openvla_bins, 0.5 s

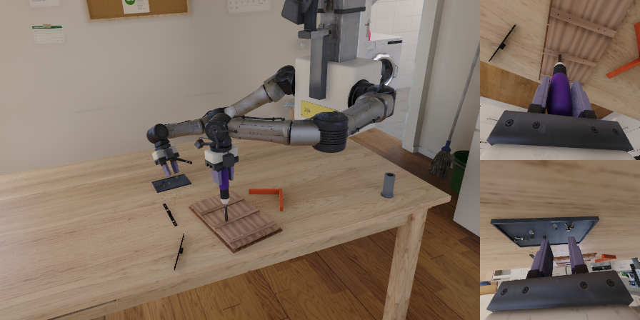R -290 51 1591, 35 93 1, 78 -30 55, 28. L -55 57 1210, 4 90 43, 79 -29 54, 35. Base. Camera 763, -4 -90 -43

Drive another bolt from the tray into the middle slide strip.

128 128 128 128 128 128 76 128 129 129 128 128 128 4 128 128 128
